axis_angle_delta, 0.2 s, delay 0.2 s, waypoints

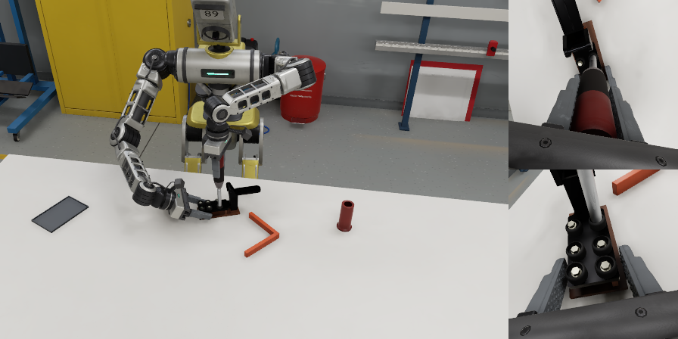R 483 -13 16, -23 85 -47, 96 26 0, 58. L 484 32 177, 0 0 -100, 97 -26 0, 33. Base. Camera 1684 150 1055, -81 -1 -59, -3 100 2

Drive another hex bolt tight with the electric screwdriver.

right position: 0.0 -0.1 -0.1; rotation: -0.17 -0.98 0.01 0.3; gripper: 4.5
left position: 0.0 0.1 -0.6; rotation: -0.56 0.21 -0.80 0.4; gripper: 1.0
base: 0.0 0.0 0.0
